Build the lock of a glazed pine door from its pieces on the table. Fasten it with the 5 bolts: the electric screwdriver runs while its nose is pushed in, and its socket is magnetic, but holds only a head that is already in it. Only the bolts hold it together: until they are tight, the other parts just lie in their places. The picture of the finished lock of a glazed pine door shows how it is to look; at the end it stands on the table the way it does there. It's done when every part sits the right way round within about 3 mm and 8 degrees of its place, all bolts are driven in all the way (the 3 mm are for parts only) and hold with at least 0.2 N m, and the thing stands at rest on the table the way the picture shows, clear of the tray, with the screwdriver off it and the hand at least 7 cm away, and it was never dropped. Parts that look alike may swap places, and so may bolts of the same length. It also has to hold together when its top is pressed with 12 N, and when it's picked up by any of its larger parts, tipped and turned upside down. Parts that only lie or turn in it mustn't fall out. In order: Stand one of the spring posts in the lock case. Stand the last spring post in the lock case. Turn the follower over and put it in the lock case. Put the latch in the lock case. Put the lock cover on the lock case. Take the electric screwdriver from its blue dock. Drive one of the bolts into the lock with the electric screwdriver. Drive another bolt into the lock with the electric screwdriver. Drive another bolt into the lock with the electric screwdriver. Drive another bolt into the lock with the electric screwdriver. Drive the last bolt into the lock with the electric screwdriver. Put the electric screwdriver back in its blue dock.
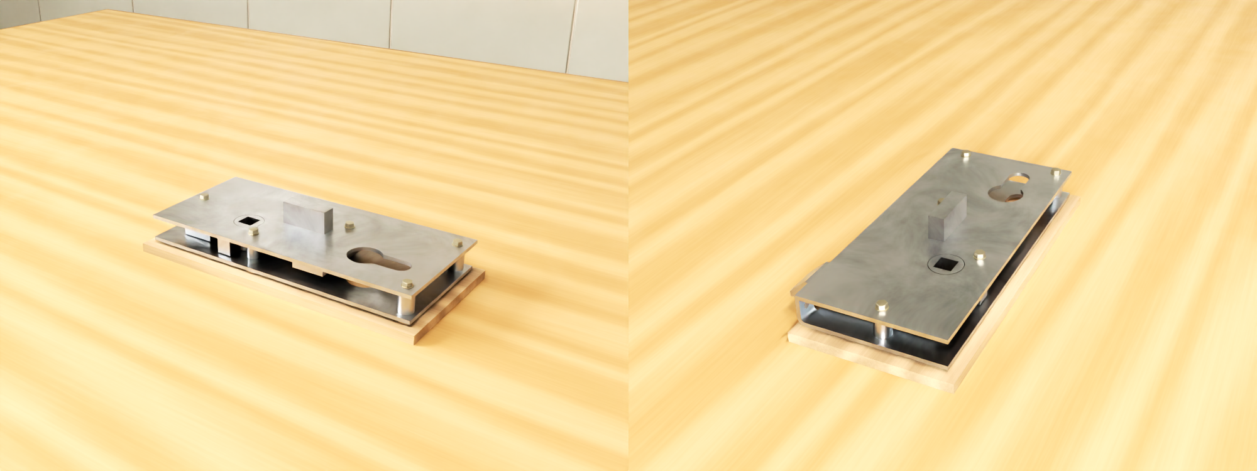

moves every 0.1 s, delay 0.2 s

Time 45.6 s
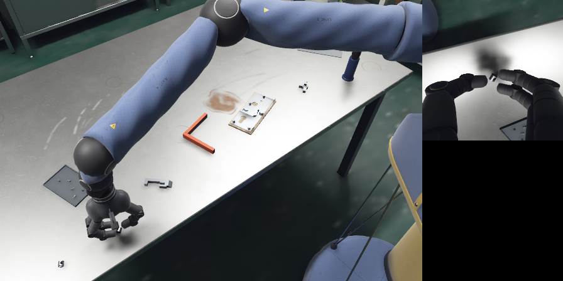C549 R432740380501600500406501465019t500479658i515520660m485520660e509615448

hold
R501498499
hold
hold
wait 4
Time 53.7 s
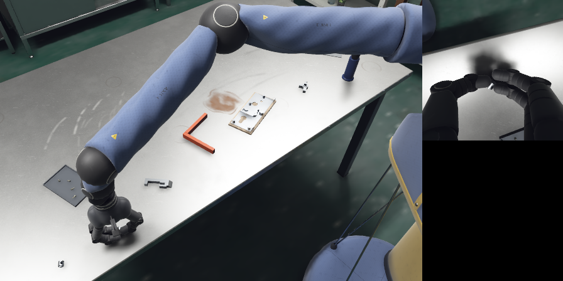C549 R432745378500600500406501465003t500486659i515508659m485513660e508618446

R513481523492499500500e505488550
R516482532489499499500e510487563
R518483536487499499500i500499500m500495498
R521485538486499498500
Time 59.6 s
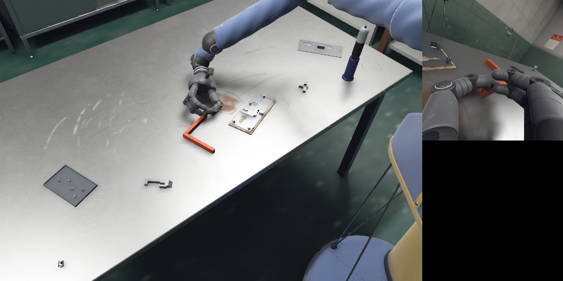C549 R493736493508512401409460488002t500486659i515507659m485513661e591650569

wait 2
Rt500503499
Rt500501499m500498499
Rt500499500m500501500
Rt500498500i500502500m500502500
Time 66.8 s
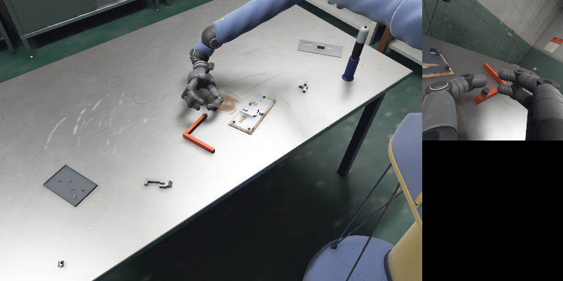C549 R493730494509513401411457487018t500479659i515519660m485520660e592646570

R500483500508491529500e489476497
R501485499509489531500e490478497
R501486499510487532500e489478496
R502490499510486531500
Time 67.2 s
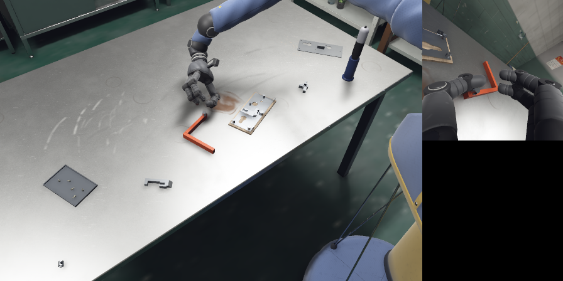C549 R492724494511527404437427473023t500477659i515522660m485521660e591637571

R501489499509484530500
R501490498509482530500
R501490498509481530500
R502491499509480529500e490480495
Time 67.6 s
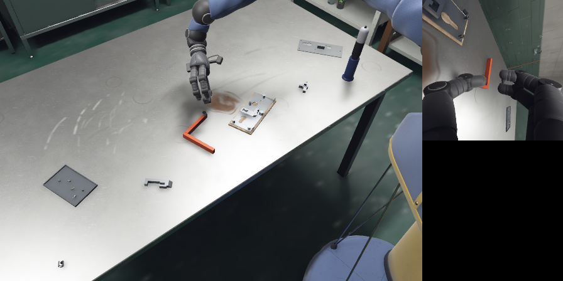C549 R493721494514544411483413454023t500477659i515522660m485521660e589626570

R502493499508478528500e490488494
R501495499508477527500
R501497498508476526500e489492494
R501494498508475525500
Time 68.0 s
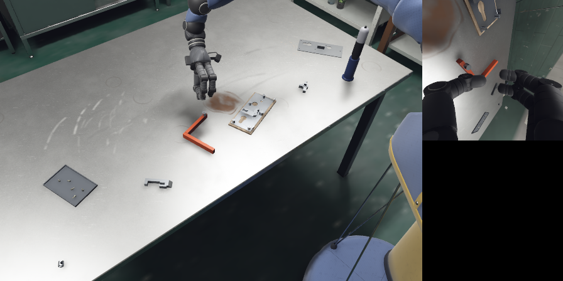C549 R493719494516561422536423447023t500476659i515522660m485521660e587617569

R502498497508474523500e488494493
R501498498508472523500
R501497498507472521500
R501495498507471520500e487487492
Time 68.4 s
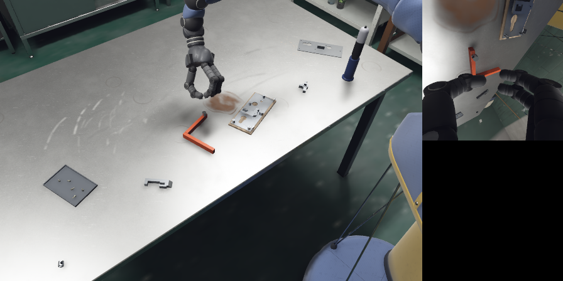C549 R494719494517574436578449462023t500477659i515522660m485521660e585613567

R502498498507470519500e487494493
R502499498507469518500
R501500498507468516500
R502501498507468514500
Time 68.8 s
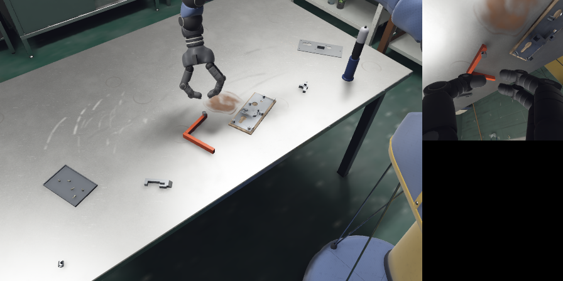C549 R494718495518585451598479499023t500477659i515522660m485521660e581609565

R501502498507468513500
R502504498507467512500
R502505498507466510500e482484484
R502507498507466509500
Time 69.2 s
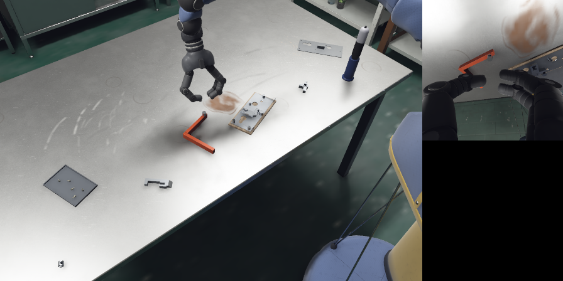C549 R494720495519593468590497544023t500477659i515522660m485521660e576604561

R501508498507466507500
R501510498507466506500
R501512498506469504500e478490482
R502513498506472502500e480497485
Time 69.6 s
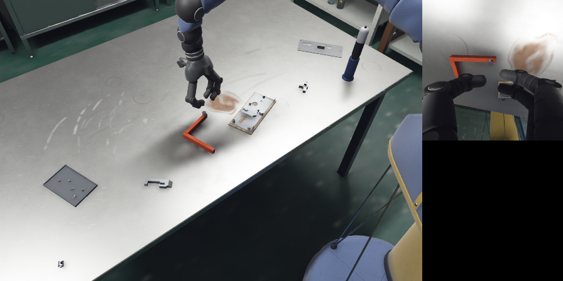C549 R494724495518597487556501583023t500477659i515522660m485521660e569598555

R502511498505476502500e484508490
R502512498504479501500
R502508499503483501500
R501506499503487501500
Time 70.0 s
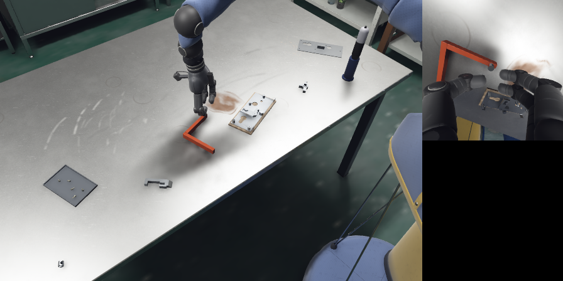C549 R495730495517598501519495598023t500477659i515522660m485521660e561596549

R501502499502493501500
hold
hold
R501499499500500500500
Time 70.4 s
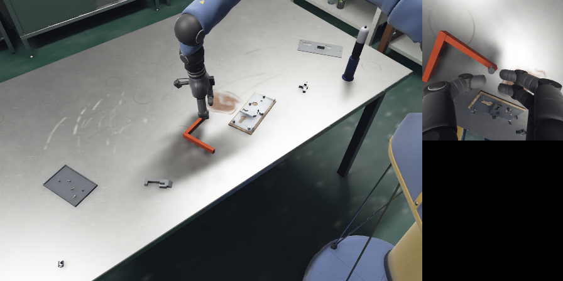C549 R495733495516599507503492600023t500477659i515522660m485521660e558596546

R501499499
hold
hold
hold
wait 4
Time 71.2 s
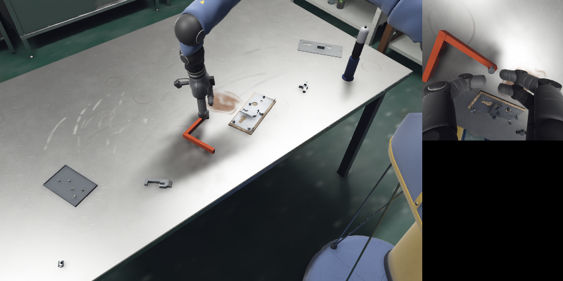C549 R495733495516599507503492600023t500477659i515522660m485521660e558596546

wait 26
R501500499
R501507499
R500512499
R501513499
R501509498
hold
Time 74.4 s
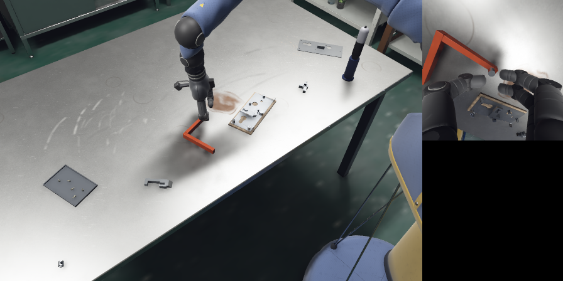C549 R495737495516598507504492600023t500477659i515522660m485521660e557598546

hold
R501498499t500504500i500498500m500498500
R501499499t500507500i500495500m500495500
Ri500495500
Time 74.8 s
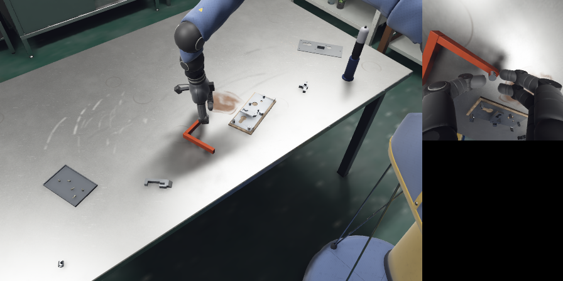C549 R495739495516598507503492600023t500477659i515522660m485521660e556600545

Rt500504500i500495500m500495500
Rt500503500i500495500m500495500
Rt500503500i500495500m500495500
Rt500498499i500500499m500495500
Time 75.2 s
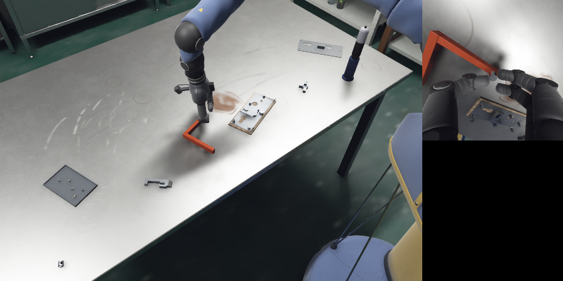C549 R494739495516599507503492600011t500483659i515517660m485517660e556600545

Rt500498499i500501499m500495500
Rm500495500
Rt500502499i500498499m500500499
Rt500504499i500497499m500500499
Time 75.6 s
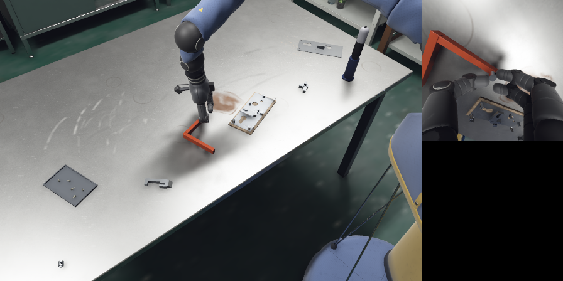C549 R495739495516599507503492600008t500482659i515515660m485511660e556600545

hold
hold
Ri500497500
hold
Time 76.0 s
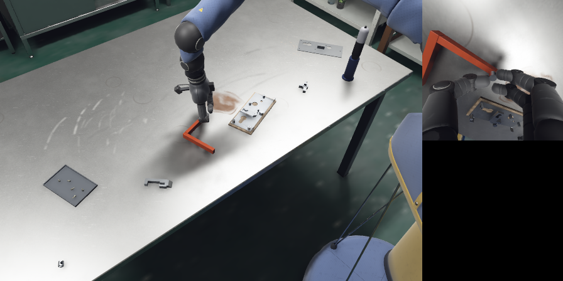C549 R495739495516599507503492600006t500484658i515515660m485509659e556600545

hold
Ri500496499m500499500
hold
Rt500503499
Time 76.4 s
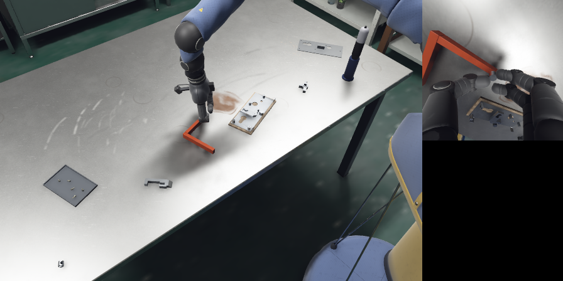C549 R495739495516599507503492600005t500484659i515515660m485509659e556600545

hold
hold
Ri500497498
hold
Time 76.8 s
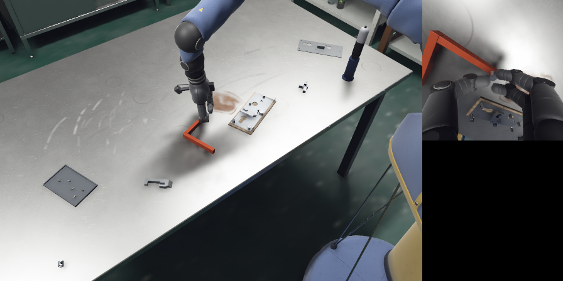C549 R495739495516599507503492600005t500485659i515514661m485508659e556600545

hold
hold
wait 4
R501495499
R501488499
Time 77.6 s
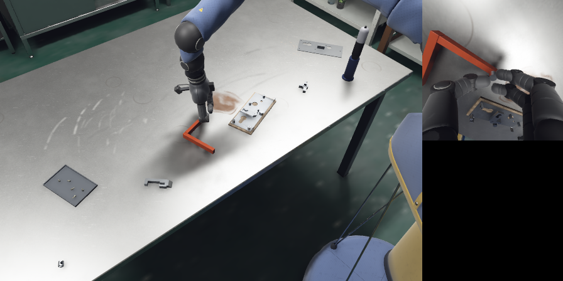C549 R495739495516599507503492600004t500485659i515514660m485508659e556600545

R507483500500498500500
R517482502500495500500
R527484504500493500500
R536487505500491500500
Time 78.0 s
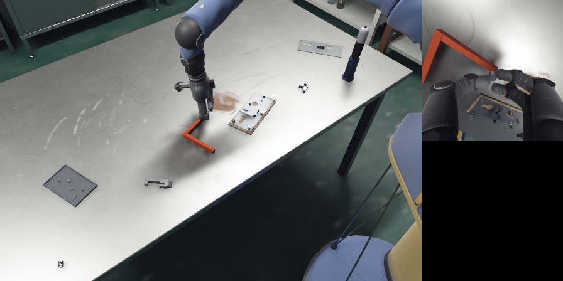C549 R495737495516599507503492600004t500485659i515514660m485508659e558598546

R541490506500490500500e527497519
R545492506500489499500
R545495505500488499500
R545498506500488500500
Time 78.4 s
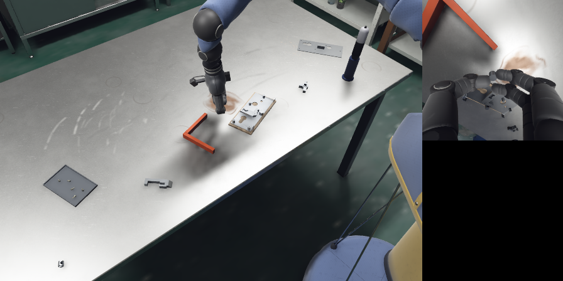C549 R509731498514599509490493599004t500485659i515514660m485508659e569596554

R545500507500489499500e530508519
R543503506501489499500
R539506505501490499500
R535508505500491499500
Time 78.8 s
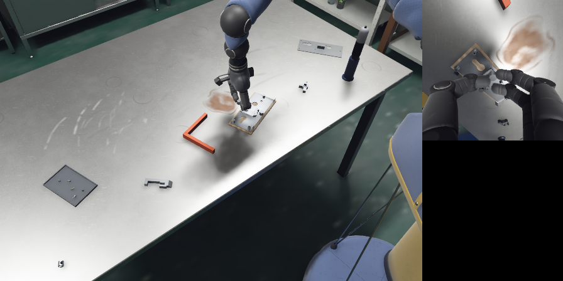C549 R529730501512599511473493596004t500485659i515514660m485508659e583598564

R530509504500492499500e521511512
R525509503500494500500
R518509501501496500500
R510510500500498499500
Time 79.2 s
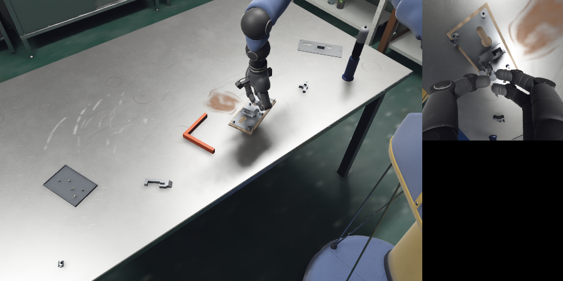C549 R544734504511599513459493591004t500485659i515514660m485508659e592603570

R503509500e502511503
hold
hold
hold
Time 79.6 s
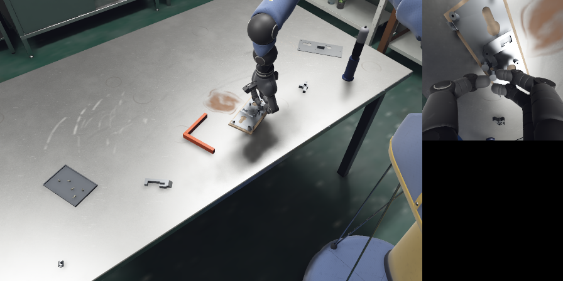C549 R548738504511599513456493589004t500485659i515514660m485508659e594606571

hold
hold
hold
hold
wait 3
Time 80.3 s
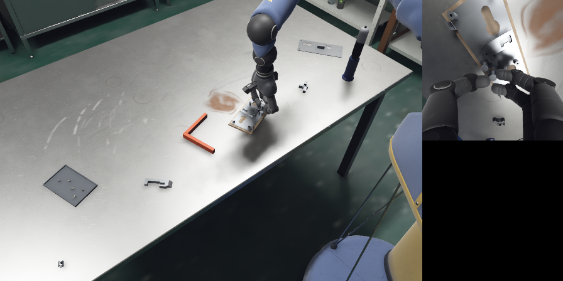C549 R548738504511599513456493589004t500485659i515514660m485508659e595607571

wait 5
R501498499500500501500
R501498498500500503500e512509506
R502498498499500505500
R502498499499500506500e525517511
R501498499498501507500
R501499498498501506500
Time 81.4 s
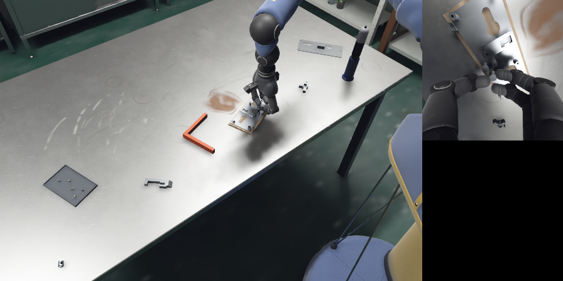C549 R548738504507599512456492589004t500485659i515514660m485508659e599609573

R501498498499500506500
R501501499
R501503499e508510504
R501504499
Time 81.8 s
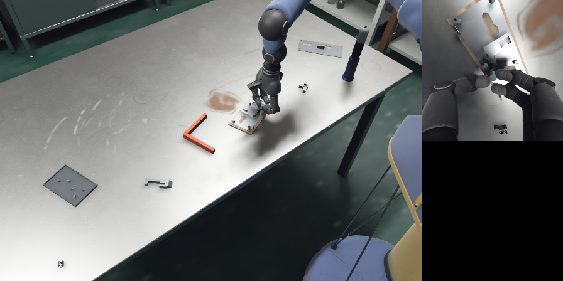C549 R548738504499599510457491590004t500485659i515514660m485508659e607614577

R501504500
R500503500
R501502499t500502499
hold
